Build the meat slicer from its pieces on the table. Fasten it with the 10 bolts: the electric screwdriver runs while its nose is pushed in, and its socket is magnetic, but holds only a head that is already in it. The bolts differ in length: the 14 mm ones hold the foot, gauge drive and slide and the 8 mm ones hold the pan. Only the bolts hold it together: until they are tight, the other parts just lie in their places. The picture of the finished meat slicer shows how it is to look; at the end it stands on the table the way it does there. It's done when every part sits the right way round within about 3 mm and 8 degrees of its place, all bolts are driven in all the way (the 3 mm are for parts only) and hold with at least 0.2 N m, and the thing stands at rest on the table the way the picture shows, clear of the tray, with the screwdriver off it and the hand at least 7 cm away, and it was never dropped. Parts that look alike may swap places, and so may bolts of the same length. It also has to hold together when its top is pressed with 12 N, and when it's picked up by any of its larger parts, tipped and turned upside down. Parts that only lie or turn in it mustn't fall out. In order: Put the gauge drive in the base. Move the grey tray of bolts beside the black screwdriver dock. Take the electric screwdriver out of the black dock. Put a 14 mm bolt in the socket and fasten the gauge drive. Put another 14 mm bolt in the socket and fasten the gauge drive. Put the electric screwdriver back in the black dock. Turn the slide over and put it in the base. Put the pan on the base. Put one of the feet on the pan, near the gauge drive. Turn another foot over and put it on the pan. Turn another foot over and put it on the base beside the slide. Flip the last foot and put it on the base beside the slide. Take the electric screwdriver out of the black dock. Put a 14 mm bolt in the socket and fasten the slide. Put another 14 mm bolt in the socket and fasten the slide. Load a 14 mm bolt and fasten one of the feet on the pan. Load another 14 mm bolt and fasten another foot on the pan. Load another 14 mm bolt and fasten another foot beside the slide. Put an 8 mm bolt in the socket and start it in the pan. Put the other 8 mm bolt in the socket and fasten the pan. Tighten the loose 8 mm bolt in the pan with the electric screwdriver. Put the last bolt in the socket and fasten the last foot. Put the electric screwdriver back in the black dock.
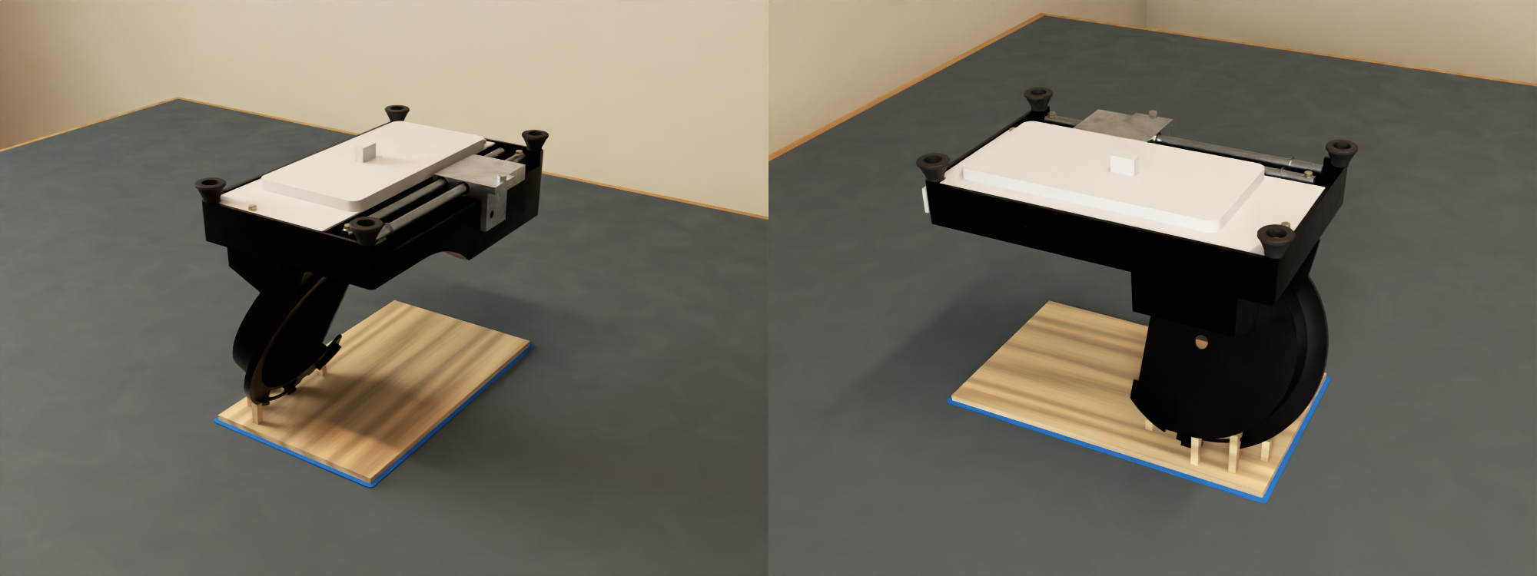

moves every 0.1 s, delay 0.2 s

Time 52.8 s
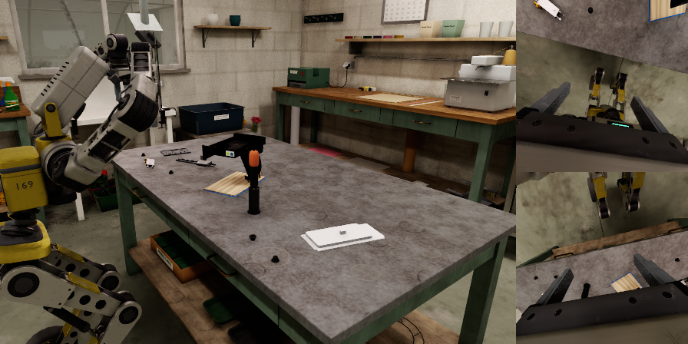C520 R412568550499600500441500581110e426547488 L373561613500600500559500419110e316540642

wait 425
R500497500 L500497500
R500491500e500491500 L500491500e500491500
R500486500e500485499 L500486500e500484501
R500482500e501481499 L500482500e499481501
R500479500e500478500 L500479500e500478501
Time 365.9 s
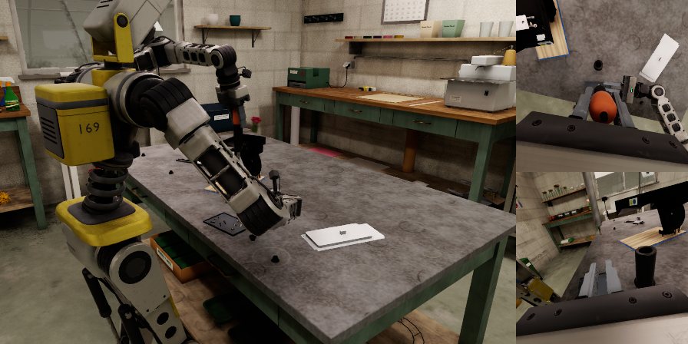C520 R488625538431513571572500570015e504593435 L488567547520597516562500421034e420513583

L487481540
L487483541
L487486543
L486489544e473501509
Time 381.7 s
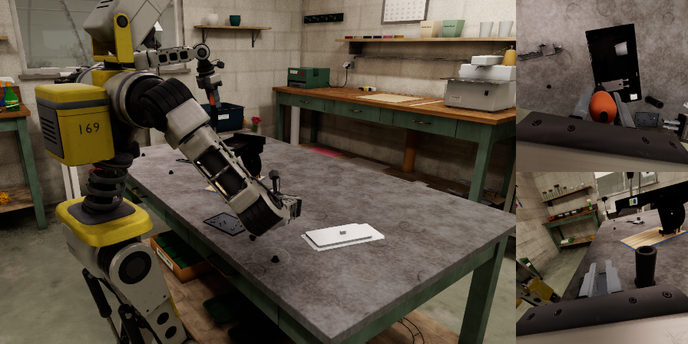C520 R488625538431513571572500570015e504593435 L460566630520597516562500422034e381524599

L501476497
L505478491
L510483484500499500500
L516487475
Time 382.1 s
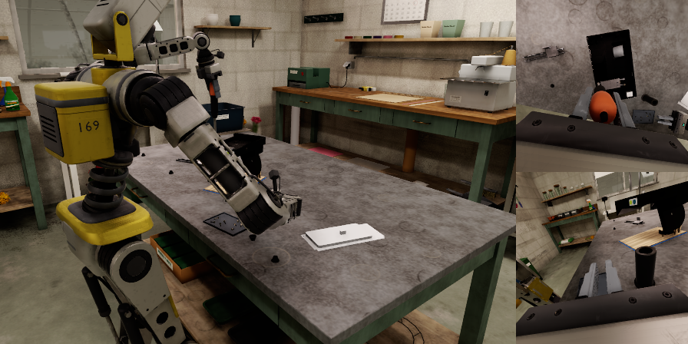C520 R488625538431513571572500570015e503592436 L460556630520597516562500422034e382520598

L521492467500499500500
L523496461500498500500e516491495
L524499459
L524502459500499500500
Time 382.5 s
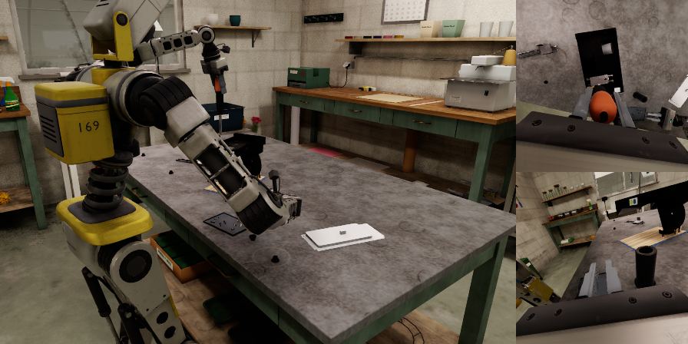C520 R488625538431513571572500570015e503592436 L468551617520597517563500423034e387517597

L524504459500499500500
L523506459500498500500e522496493
L523508460
L522510460500499500500
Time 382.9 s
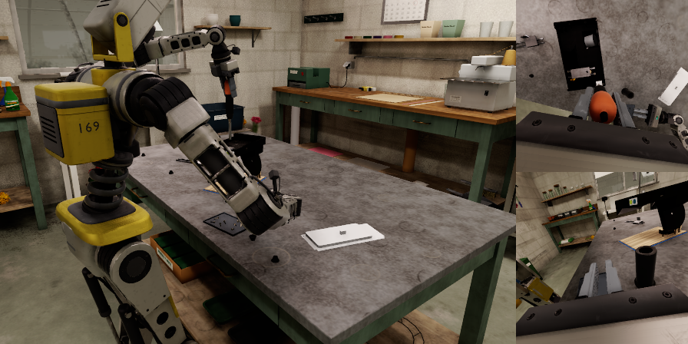C520 R488625538431513571572500570015e503593435 L479553599519597517565501424034e396514594

L521512461500498500500e524499490
L520516462
L520520463499499500500
L520524465499499500500
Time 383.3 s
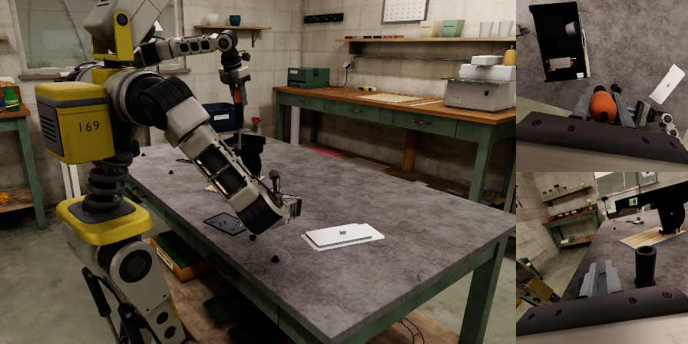C520 R488625538431513571572500570015e503592436 L488558582519597518567501426034e407513590

L520527468500498499500e525507486
L517528471
L513526477500499500500
L508521484
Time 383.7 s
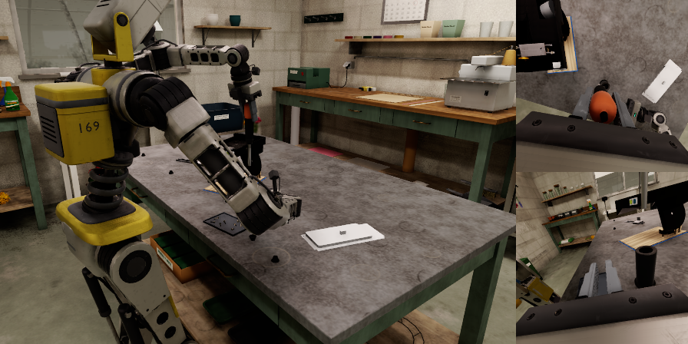C520 R488625538431513571572500570015e503593435 L497570567519597518569500428034e419517585

L504514490
L502506495
L500502498
hold
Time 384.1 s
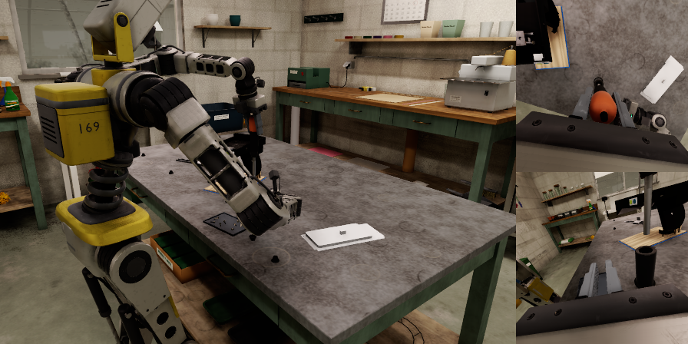C520 R488625538431513571572500570015e503593435 L501578560519597518569500428034e425521581

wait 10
L500499500
hold
hold
hold
hold
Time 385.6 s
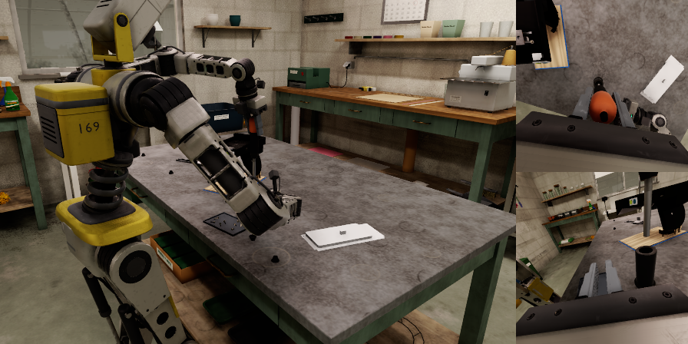C520 R488625538431513571572500570015e503593435 L501579560519597518569500428034e425521581

hold
L500500500
L500503500
L499509500
L499515500
L499520500
L499525499e502510500
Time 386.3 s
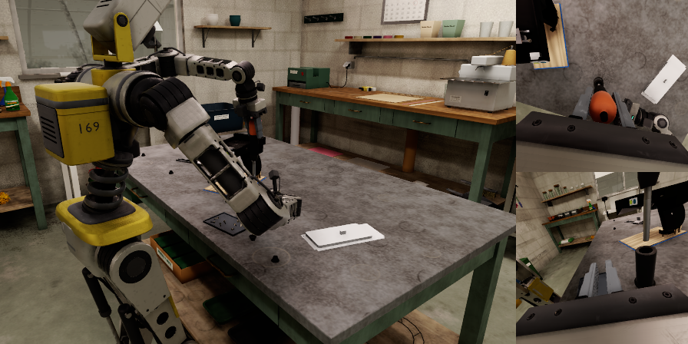C520 R488625538431513571572500570015e503593435 L500582560519597518569500428034e425522581

Re502498500 L499528499
L500529499
L500527500
L500524500
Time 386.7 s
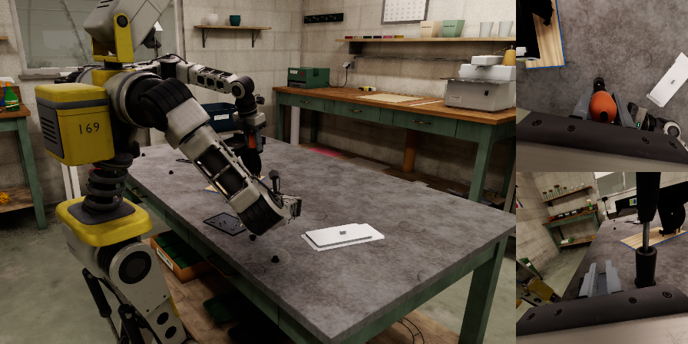C520 R488625538431513571572500570015e504593435 L500593560519597518569500428034e426527582

L500519500
L500514500
L500511501
L500508500
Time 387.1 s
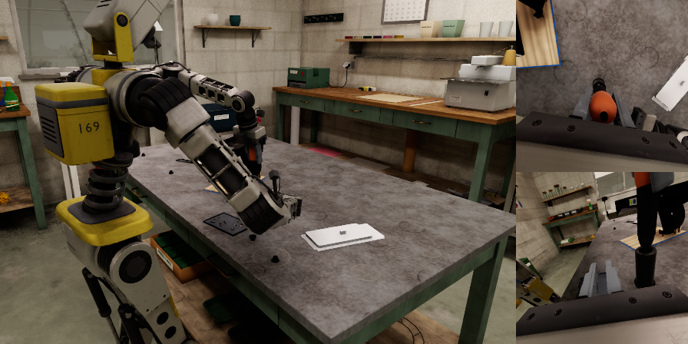C520 R488625538431513571572500570015e504592435 L500604560519597518569500428034e427533581

L500506499
L500504499
L500503500
hold
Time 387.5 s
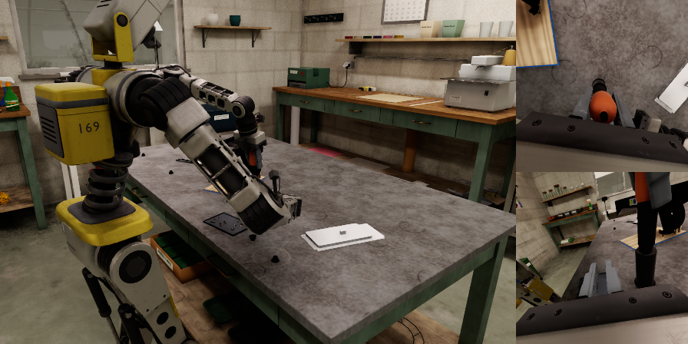C520 R488625538431513571572500570015e504592435 L501608560519597518569500428034e428536581

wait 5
L500500500
hold
hold
hold
hold
L500500500500500500515
L500501500500500500508
hold
hold
hold
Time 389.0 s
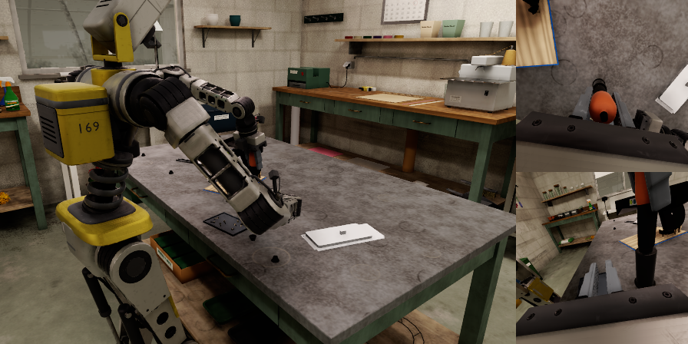C520 R488625538431513571572500570015e504592435 L500608560518597518569500428034e428536581

hold
L500500500500500500519
L500499500
L500498500500500500503
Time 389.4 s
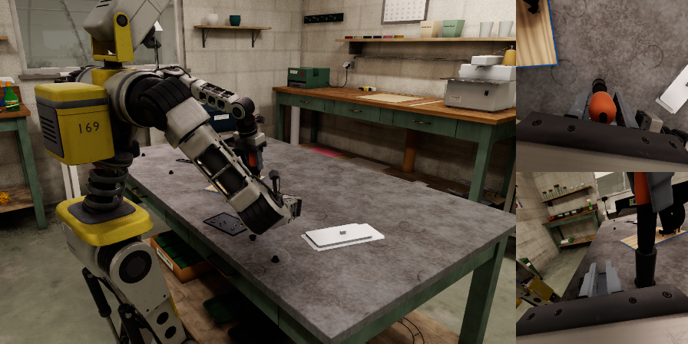C520 R488625538431513571572500570015e504592435 L500608560518597518569500428044e428537581

L498490499
L497480498
L497472496e497482501
Re500500500 L497468496
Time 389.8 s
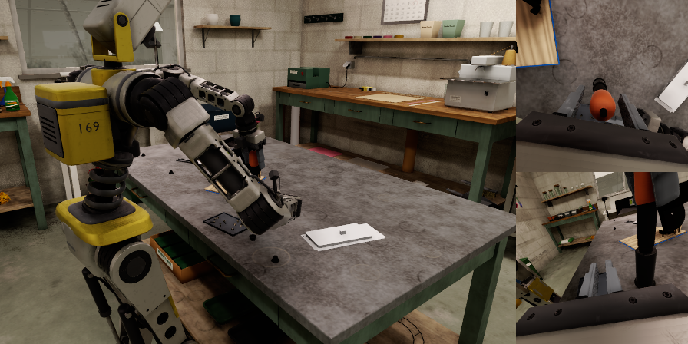C520 R488625538431513571572500570015e504592435 L500605560518597518569500428062e427536581

L497466496
L497467497
L497474497
L498480498
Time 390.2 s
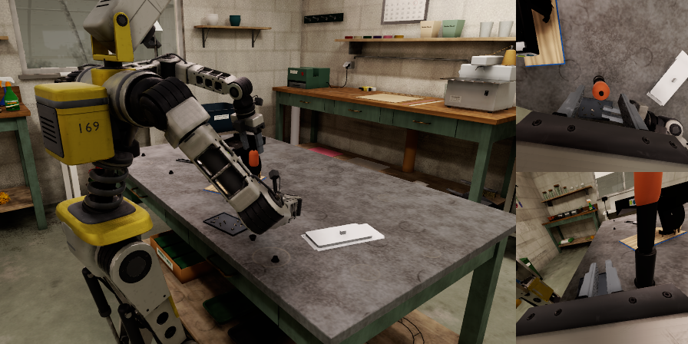C520 R488625538431513571572500570015e504592435 L499591558519597518569500428062e426527582

L499489499
L500496500
hold
hold
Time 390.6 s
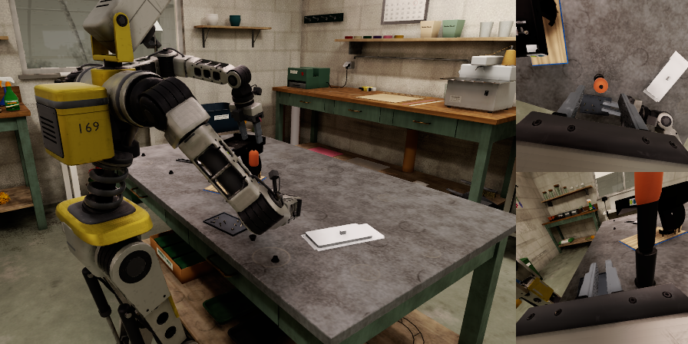C520 R488625538431513571572500570015e504592435 L498584558519597518569500428062e425523582

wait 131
R501499498499499499500
R502498496498496498504
R504495491496491496500
R507492486494486493500
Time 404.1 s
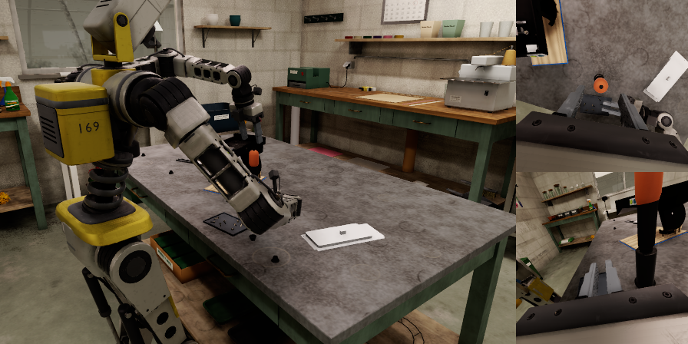C520 R488625538431514571571500570015e504592435 L498584558518597518569500428062e425523582

R509488481493481490500
R512486477492477487500
R515486475492476486500
R517486474493476485504
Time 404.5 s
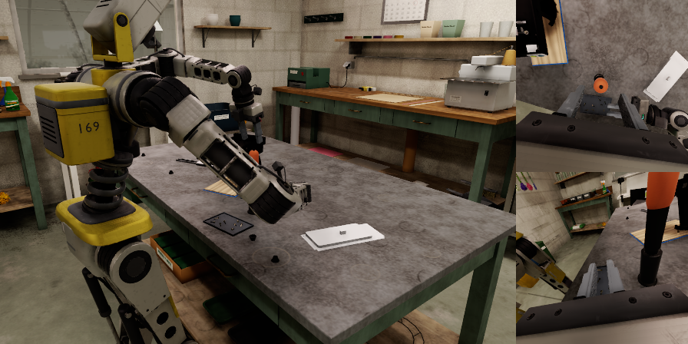C520 R491622532420527554556500583019e511585438 L498584558518597518569500428062e425523582

R518485474494475484500
R518485475495475484500
R518486476497475484500
R518485477499474483500
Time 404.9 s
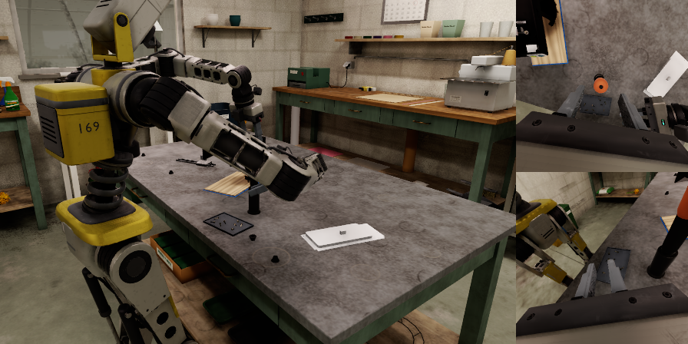C520 R498615521416550519522500598023e519575444 L498584558518597518569500428062e425523582

R520484477500474483500e511475507
R521484476501474483500e513468501
R522483476503474483504e513463496
R523482477505475483500e510465492
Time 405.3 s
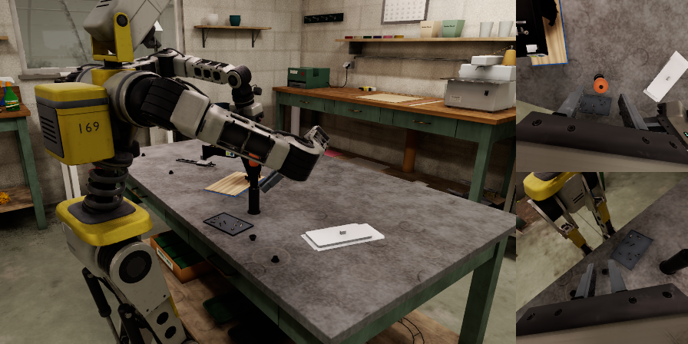C520 R507609510430571488484502599023e524565448 L498584558518597518569500428062e425523582

R523482478506475484500e507466487
R522483479507475485500e505470483
R522483480509475486500
R522482481510475486500
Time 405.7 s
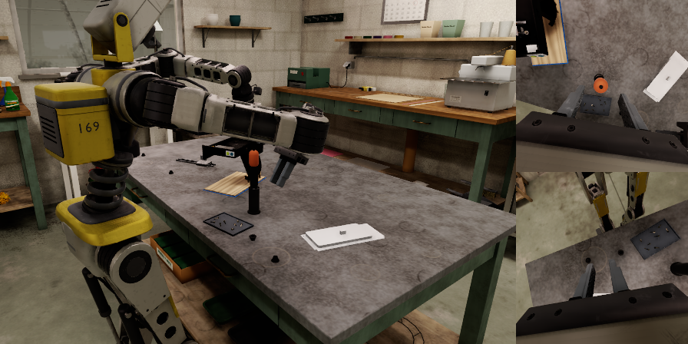C520 R516601500459587471448504586027e529549444 L498584558518597518569500428062e425523582

R522481482512475487503
R522482482513475489500
R521483484512477491495
R518485487511480492500
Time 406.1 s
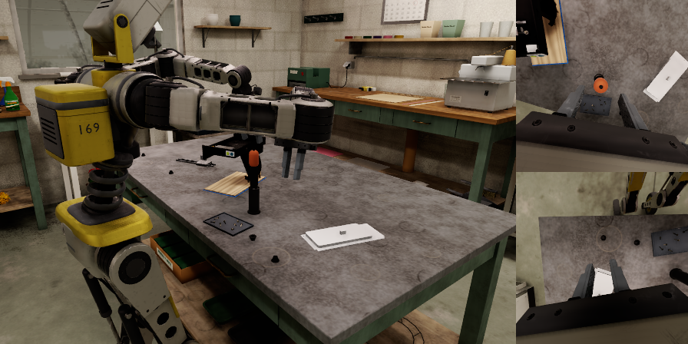C520 R526593491490597477421506561030e529542432 L498584558518597518569500428062e425523582

R513488491509485494500
R508492494506490496500
R504496497503494498500
R501498499501498500500
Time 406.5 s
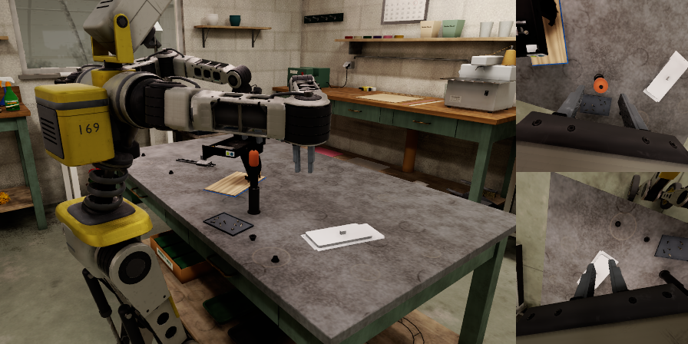C520 R534587485507600493407509536025e525539417 L498584558518597518569500428062e425523582

hold
R500500500
hold
hold
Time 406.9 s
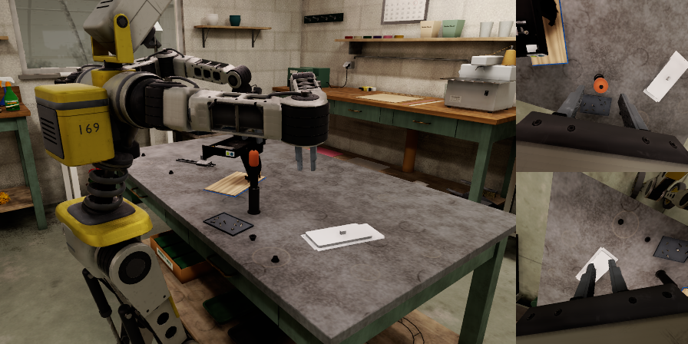C520 R535585484508600497405509531025e523539415 L498584558518597518569500428062e425523582

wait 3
B500500501
R500500502 L499500501500499500500 B500500506
R500500506500499500500 L496500504500498500500 B500500513
R499500510500498500500 L493500508500498500500 B500500520
R498500513500497500500 L491500509500497500500 B500500527
R498500513500497500500 L491500509500497500500 B500500534
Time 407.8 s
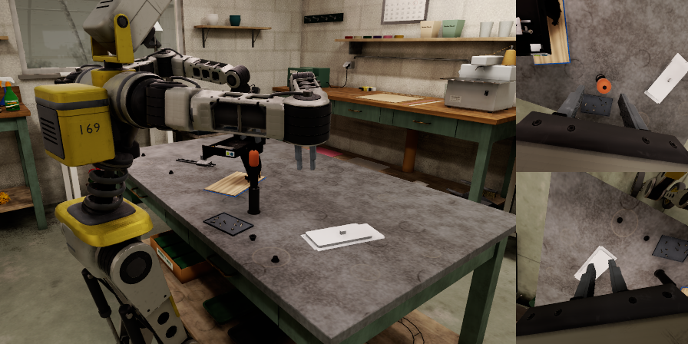C520 R535585488508600497405509529025e525539418 L496584560518597519572500430062e422523583

R498500513500497500500 L491500509500497500500 B500500540
R498500513500497500500e503497512 L491500508500497500500 B500500546
R497500512500497499500 L490500507500497500500 B500500552
R496500511501497499500 L490500506500498500500 B500500557
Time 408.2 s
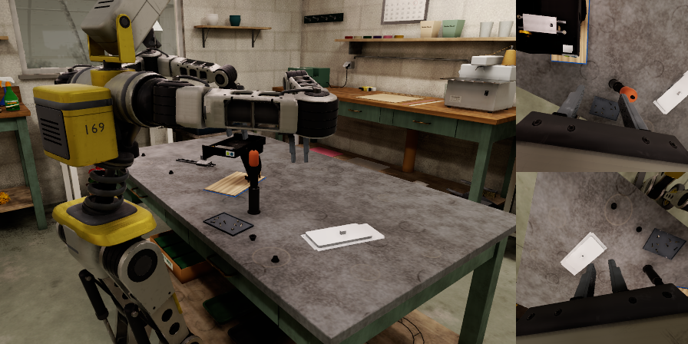C520 R532585506508600498401508515025e532539436 L483584572515597521581500441062e407523586

R496500511500497500500 L491501506500498500500 B500500562
R496500510500498500500 L492500505500497500500 B500500566
R495500509500498500500 L492500504 B500500570
R495500507500498500500 L492499503500498500500 B500500574
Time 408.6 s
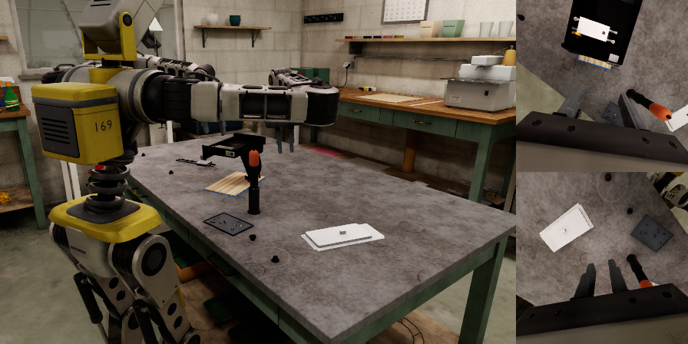C520 R523585532509600500401509493025e537539463 L460584586510597524591500460062e384522585

R496500506500498500500 L492499502500498500500 B500500577
R496500505 L494500501 B500500579
R496500504500499500500 L495500501500499500500 B500500581
R497499503 L496500501 B500500582
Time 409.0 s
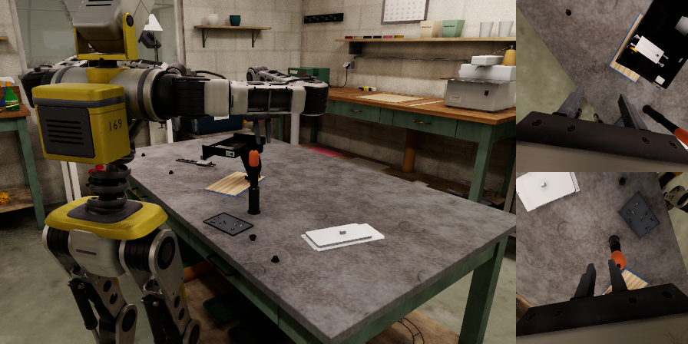C520 R505586560508600502406509468025e536539496 L431584596504597526599500485062e357522577

R497499502501499500500 L497500500500499500500 B500500582
B500500582
B500500582
B500500580
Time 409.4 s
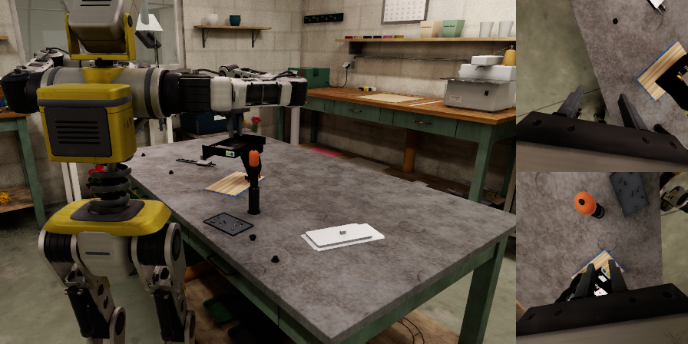C520 R479585582508600505418509444025e526539529 L398584597497597526599500511062e332522561

R502500499 L501500500 B500500578
R503500499500501500500 L503500501 B500500576
R504500499 L504500501500501500500 B500500573
R505500498500501500500 L505500502500502500500 B500500569
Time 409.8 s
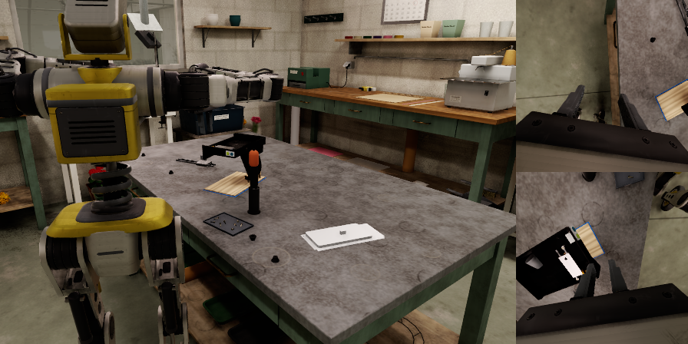C520 R451585597506600507434509425025e509539556 L369584591491597524593500536062e313522540

R507500498500501500500 L506500503 B500500564
R508500498500502500500 L507500503500502500500 B500500560
R509500499500502500500 L508500504 B500500555
R510500499500502500500 L508500505500502500500 B500500549
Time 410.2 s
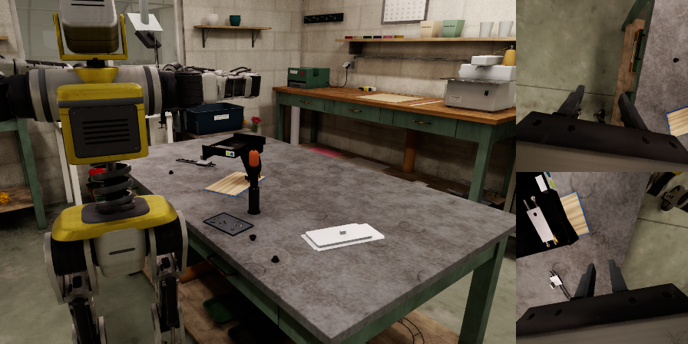C520 R426585603505600508450509414025e492539575 L347584582486597522585500553062e304523519

R511500499500502500500 L508500505500502500500 B500500543
R511500499500503500500 L509500506500503500500 B500500537
R512500500500503500500 L509500507500503500500 B500500531
R513500500500503500500 L510500507500503500500e508497508 B500500524
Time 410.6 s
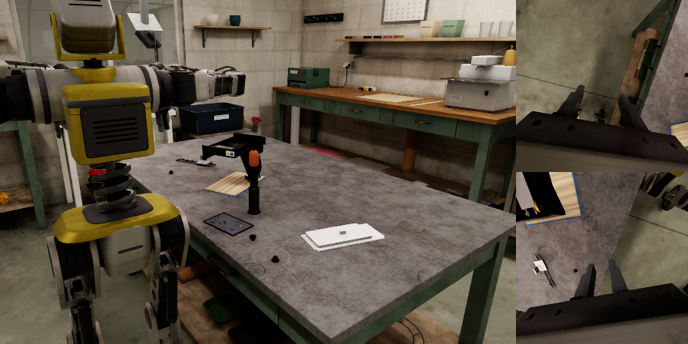C520 R411585604504600508461509408025e479539585 L335584573484597520577500563062e300523505

R513500500500503500500 L510500508500503501500 B500500517
R514500500500503500500 L510499508500503501500 B500500510
R514500500500503500500 L510500508500503500500
R512500500500503500500 L510500507500503500500
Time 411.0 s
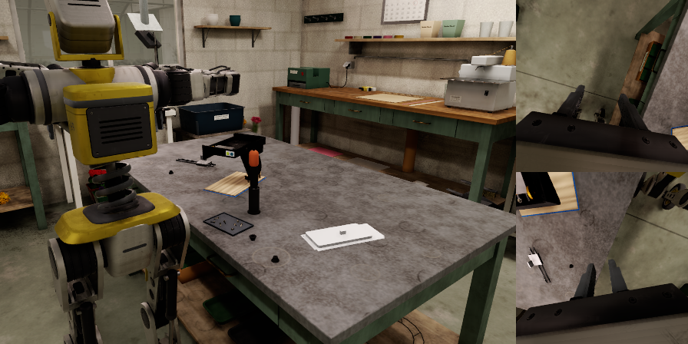C520 R407585604504600508464509407025e475539588 L332584571483597520575500566062e302522500

R509500500 L507500505500502500500
R505500500500501500500 L504500503
R502500500
hold
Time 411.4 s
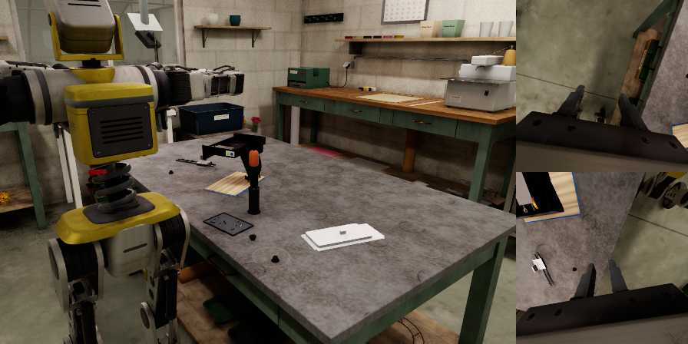C520 R411585604504600508461509408025e479538586 L335584573483597520578500563062e304523503

hold
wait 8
B502500500
B508500499
R501500500 L501500501 B518500497
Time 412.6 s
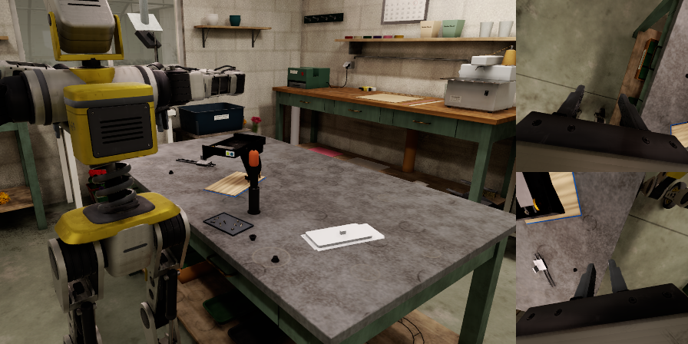C520 R412585604504600508460509409025e480538586 L336584574483597520578500563062e304523503

R502501501500501500500 L501501503 B530500495
R503501501 L502501504500501500500 B540500493
R503501501 L502501503 B549500492
L502501502 B556499491
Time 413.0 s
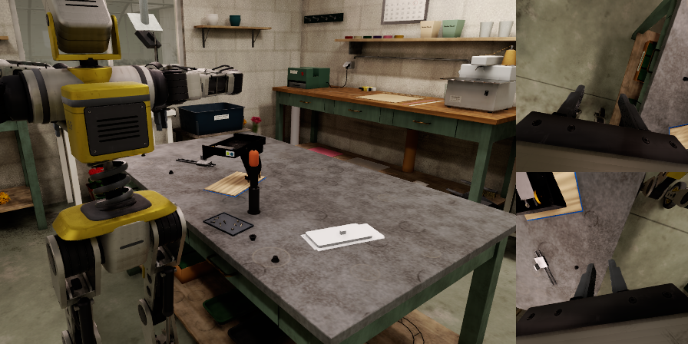C520 R409585609504600509459509409025e477538591 L332583580483596521578500562062e300523510

R501501501 L501501502 B560499490
R502501501500501500500 L501501502499501500500 B563499489
B565500489
B565500489
